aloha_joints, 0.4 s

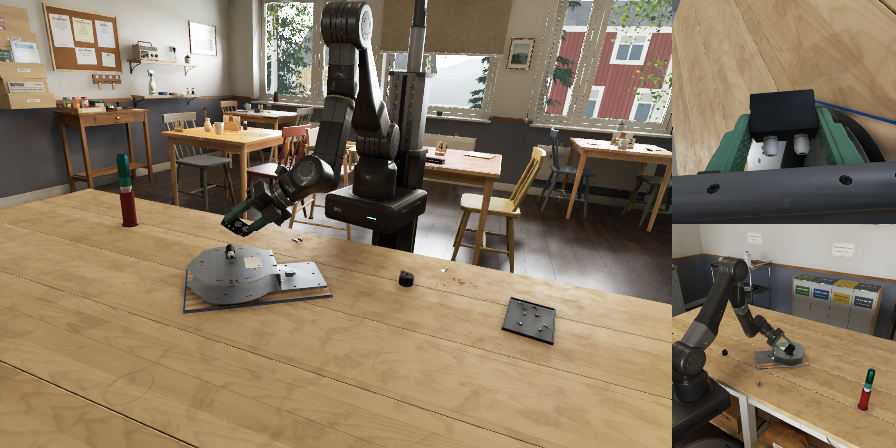R joints -9 52 105 -90 48 27, 601 -82 880, 37 -70 -62, -73 19 -66, 56. Torso joints 463. Base. Camera 1258 608 1227, -80 -50 -34, -55 84 5
[-0.158, 0.914, 1.832, -1.565, 0.838, 0.475, 0.50, 0.463, 0.000, 0.000, 0.000]

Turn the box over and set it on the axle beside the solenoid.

[-0.184, 0.907, 1.857, -1.730, 0.775, 0.079, 0.41, 0.463, 0.000, 0.000, 0.000]
